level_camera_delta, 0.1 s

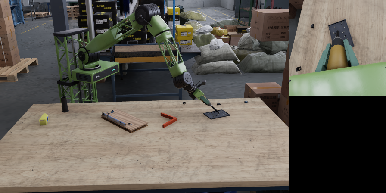R 378 744 1765, 68 70 19, 27 0 -96, 34. Base. Camera 845, -1 37 93, 100 3 0

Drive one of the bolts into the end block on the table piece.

R502502500500500500489 B500500500
